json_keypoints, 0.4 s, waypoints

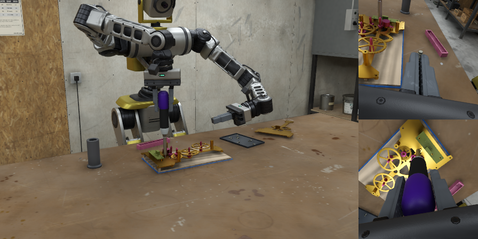R 534 -204 188, 0 2 -100, -50 -87 -2, 35. L 456 45 96, -17 -96 -21, -99 17 0, 2. Base. Camera 1568 -702 450, -85 46 -25, 47 88 -1
{"right": {"points": [533.5, -206.6, 308.0, 547.4, -180.5, 188.5, 520.0, -227.7, 187.5]}, "left": {"points": [475.8, 160.9, 121.4, 444.9, 47.2, 96.4, 466.5, 43.4, 96.5]}, "base": [0.0, 0.0, 0.000]}

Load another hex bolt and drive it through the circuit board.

{"right": {"points": [533.8, -207.0, 303.4, 543.8, -186.6, 183.5, 521.3, -225.2, 183.4]}, "left": {"points": [475.9, 160.6, 121.3, 444.5, 47.0, 96.3, 467.1, 43.0, 96.4]}, "base": [0.0, -0.1, 0.000]}
